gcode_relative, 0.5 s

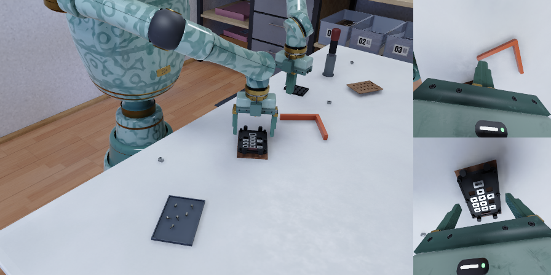R 470 62 812, 0 0 -100, 81 58 0, 100. L 459 275 867, 0 0 -100, 100 3 0, 0. Base. Camera 1016 -773 1446, -55 62 -55, 75 66 0

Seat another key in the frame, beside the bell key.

T1 G91 G1 X-0.6 Y-0.2 Z-26.0
